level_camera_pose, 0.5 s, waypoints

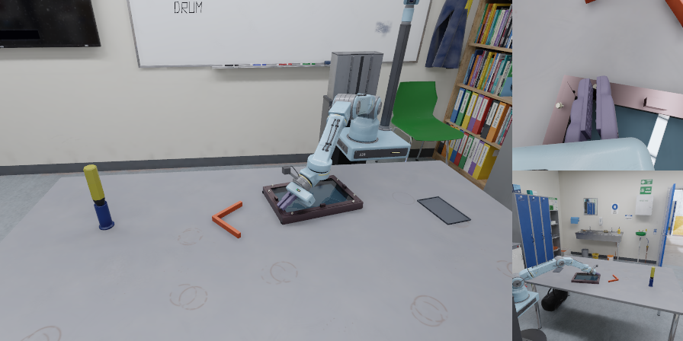R 88 608 871, -70 50 -51, -60 -2 80, 6. Base. Camera 1414, 0 48 88, 100 0 0
R522652468430550449440498580006 B500500500

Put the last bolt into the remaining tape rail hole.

R522652468430550449440498580021
